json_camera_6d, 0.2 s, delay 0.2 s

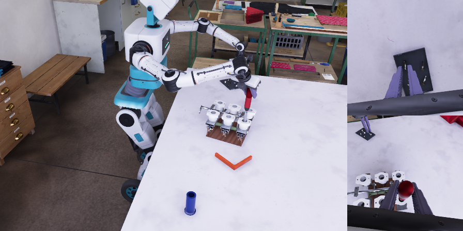R 381 -107 1552, 38 41 83, 76 38 -53, 34. L 440 -243 2211, -3 83 55, -96 13 -25, 15. Base. Camera 1041, 2 -83 -55
{"right": {"position": [0.381, -0.107, 1.552], "rotation": [0.530, -0.831, 0.168, 0.758, 0.375, -0.533], "gripper": 0.034}, "left": {"position": [0.440, -0.243, 2.211], "rotation": [0.279, 0.535, -0.797, -0.960, 0.131, -0.248], "gripper": 0.015}, "base": [0.000, 0.000, 0.000]}

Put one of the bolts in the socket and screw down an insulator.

{"right": {"position": [0.380, -0.096, 1.558], "rotation": [0.530, -0.832, 0.167, 0.758, 0.376, -0.533], "gripper": 0.000}, "left": {"position": [0.440, -0.243, 2.211], "rotation": [0.279, 0.535, -0.798, -0.960, 0.131, -0.248], "gripper": 0.015}, "base": [0.000, 0.000, 0.000]}
